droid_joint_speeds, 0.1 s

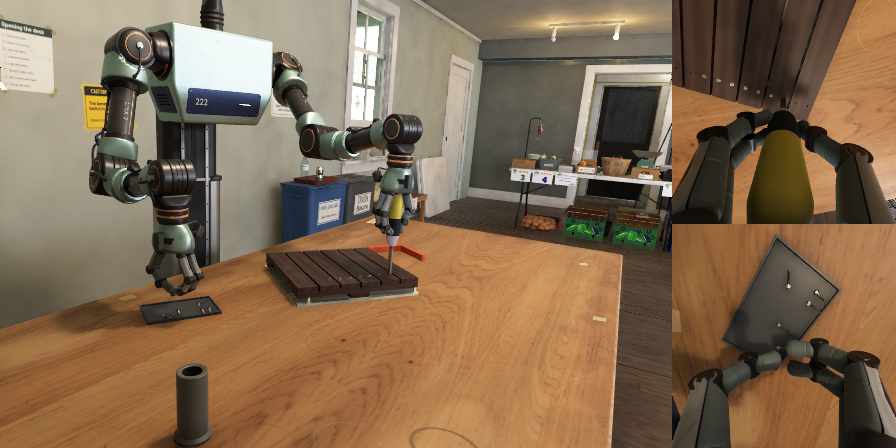R joints 9 14 93 14 -102 -23, 464 -321 811, 0 0 -100, 92 40 -1, 5, tips 0 -11 129, 12 10 130, -12 10 130. L joints 45 -8 59 -6 -105 -93, 627 162 923, 0 -1 -100, 14 99 -1, 23, tips 0 21 145, 12 -20 146, -12 -20 146. Torso joints 761. Base. Camera 1333 -724 1168, -70 68 -21, 69 72 5

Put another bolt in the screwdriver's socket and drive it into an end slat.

[0.00, 0.00, 0.00, 0.00, 0.00, 0.00, 0.96, 0.000, 0.000, 0.000, 0.000, 0.000, 0.000, 0.000, 0.000, 0.000, -0.04, 0.01, 0.06, 0.01, -0.02, -0.01, 0.93, 0.000, 0.000, 0.000, 0.000, 0.000, 0.000, 0.000, 0.000, 0.000, 0.000, 0.000, 0.000, 0.00]
